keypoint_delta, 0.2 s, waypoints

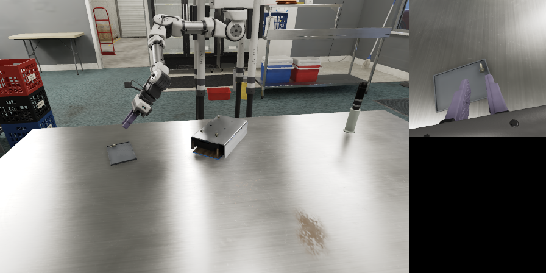R -319 420 897, -64 72 -27, -35 4 94, 24. Base. Camera 520, 0 47 88, 100 1 0

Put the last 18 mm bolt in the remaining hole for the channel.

R478549493480476490475474498
